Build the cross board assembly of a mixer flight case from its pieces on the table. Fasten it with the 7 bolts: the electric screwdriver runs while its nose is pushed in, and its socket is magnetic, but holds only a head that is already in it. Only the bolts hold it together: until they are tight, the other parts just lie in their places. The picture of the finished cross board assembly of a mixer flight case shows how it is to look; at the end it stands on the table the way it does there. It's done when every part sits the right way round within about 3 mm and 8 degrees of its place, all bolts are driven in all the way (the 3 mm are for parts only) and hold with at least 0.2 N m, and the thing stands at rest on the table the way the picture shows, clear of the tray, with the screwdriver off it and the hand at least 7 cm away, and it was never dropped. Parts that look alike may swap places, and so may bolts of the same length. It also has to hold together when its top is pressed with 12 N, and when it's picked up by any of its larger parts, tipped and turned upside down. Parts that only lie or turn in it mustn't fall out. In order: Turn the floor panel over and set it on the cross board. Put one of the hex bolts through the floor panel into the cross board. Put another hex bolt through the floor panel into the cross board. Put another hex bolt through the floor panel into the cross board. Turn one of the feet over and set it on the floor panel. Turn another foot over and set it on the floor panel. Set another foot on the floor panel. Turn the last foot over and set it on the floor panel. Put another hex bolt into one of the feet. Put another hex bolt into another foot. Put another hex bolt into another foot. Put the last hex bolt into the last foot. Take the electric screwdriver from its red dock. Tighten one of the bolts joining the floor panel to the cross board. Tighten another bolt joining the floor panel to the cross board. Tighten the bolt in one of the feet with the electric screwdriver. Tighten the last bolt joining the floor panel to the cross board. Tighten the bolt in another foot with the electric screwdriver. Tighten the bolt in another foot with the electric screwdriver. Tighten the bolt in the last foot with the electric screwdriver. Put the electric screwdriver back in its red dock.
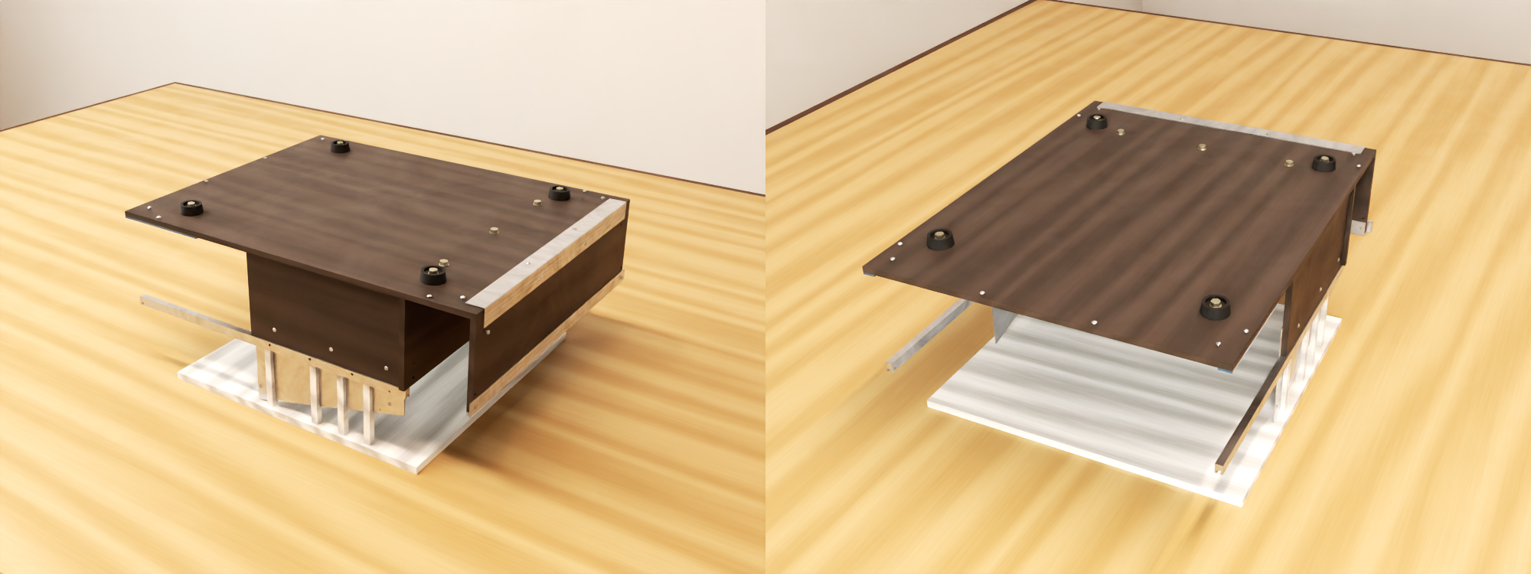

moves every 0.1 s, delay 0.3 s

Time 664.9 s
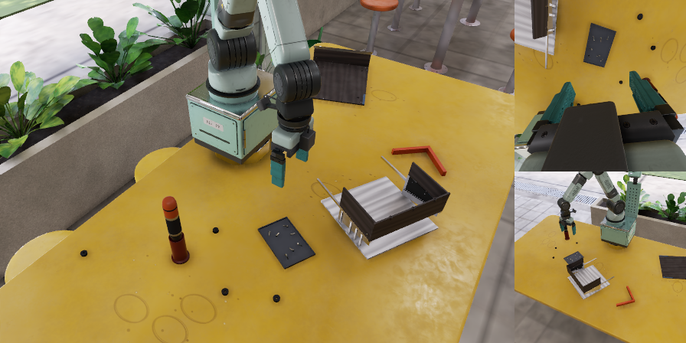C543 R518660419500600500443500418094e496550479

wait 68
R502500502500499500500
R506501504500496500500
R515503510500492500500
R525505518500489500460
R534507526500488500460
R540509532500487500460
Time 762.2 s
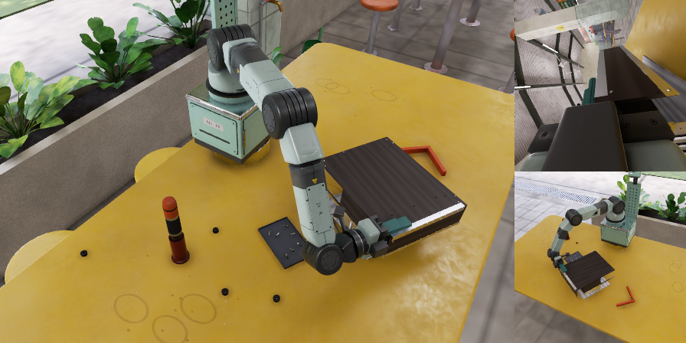C543 R591692407592500539499600501010e517629432

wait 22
R499500501501501499500
R499501501
R499502501
R500502500
hold
hold
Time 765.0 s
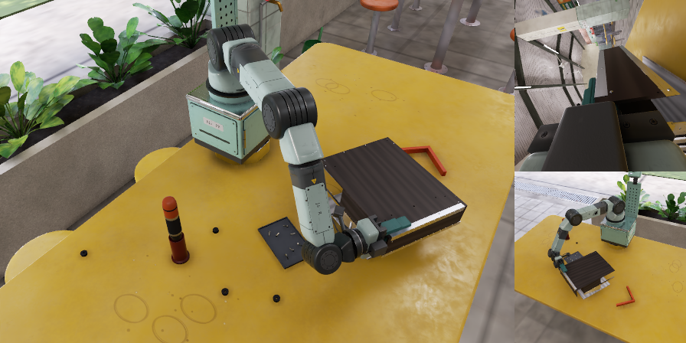C543 R590693407592499538500600501010e517629432

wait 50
R500500500500500500520
hold
hold
hold
hold
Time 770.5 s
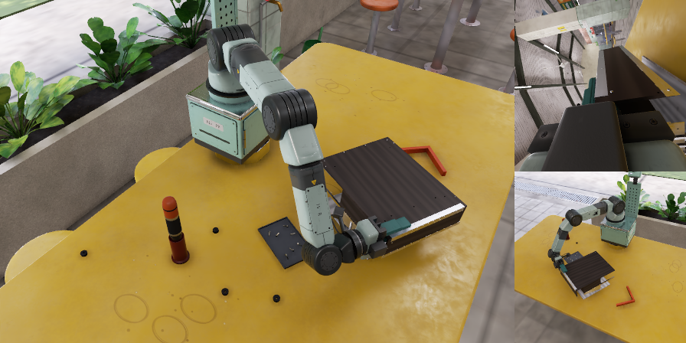C543 R590693407592499539500600501010e517630432

hold
R498500500
R490500497
R481500494
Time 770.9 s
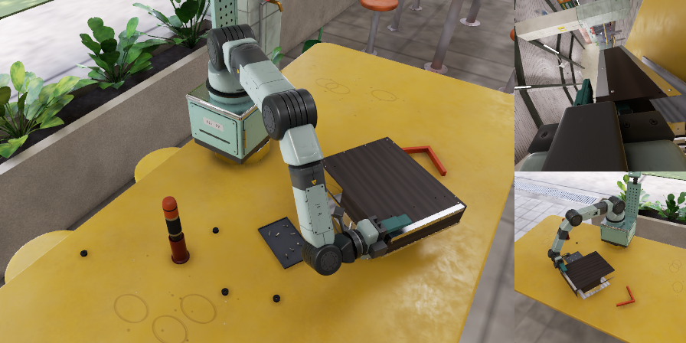C543 R590693407592499539500600501030e517630432

R472500490
R467500489
R467500489
R470501490
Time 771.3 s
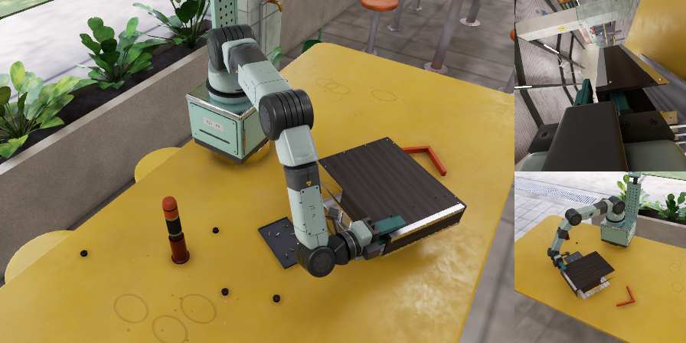C543 R585693406592499538500600502030e515630431

R476501492500499501500
R484501495499499503500
R484502496497498507500
R481505497495497511496
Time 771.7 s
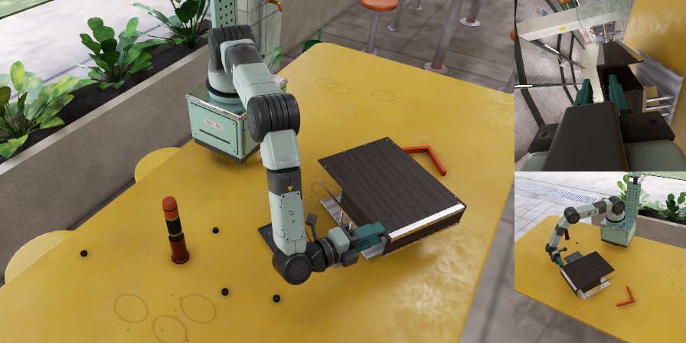C543 R572693401592500538500600501030e508630429

R480507500493497514500
R480508502492496516500
R480510504492496517500
R480511505492496518500
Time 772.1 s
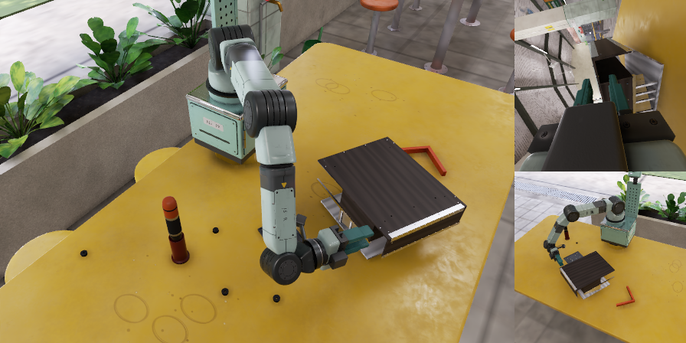C543 R565695399590512541489599496027e506627428

R481510506492496517500
R481510506491496517500
R481511507491496517500
R481511507491496517500
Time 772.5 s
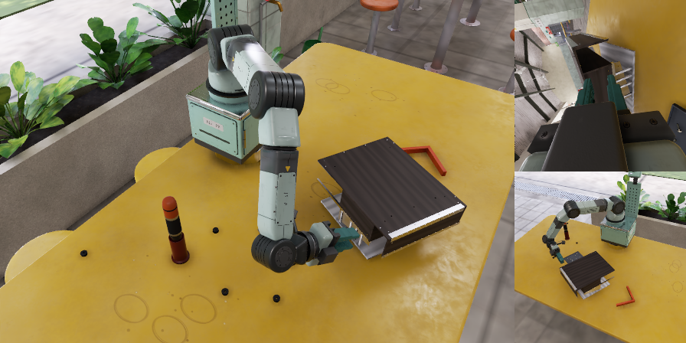C543 R556699401582538542466592483026e509617430

R480511507491495517500
R481511506490495517500
R481511507490496517500
R481511507490496516500
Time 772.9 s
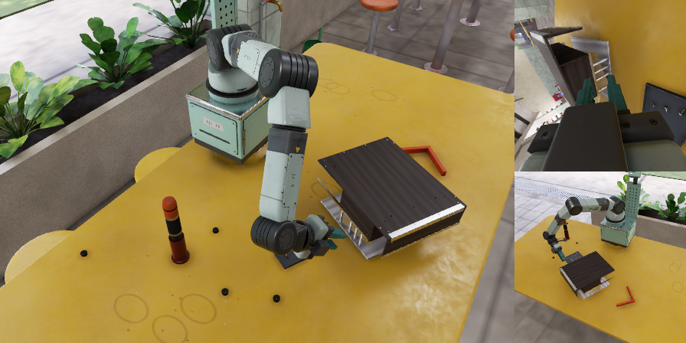C543 R548703404568562540446579470026e515608435

R482511506490496516500
R482512506489496516500
R482512506489496516500
R482512506489496516500
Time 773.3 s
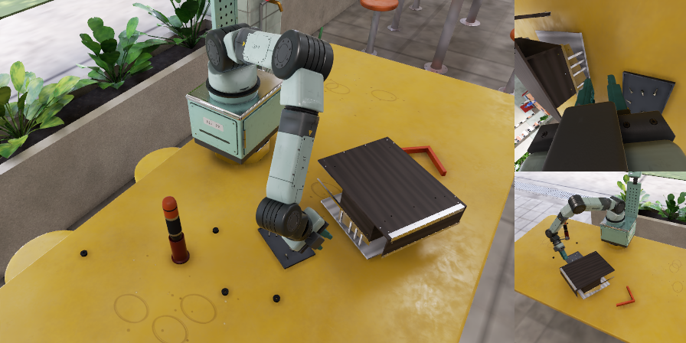C543 R540708406549581533432559456026e523602441

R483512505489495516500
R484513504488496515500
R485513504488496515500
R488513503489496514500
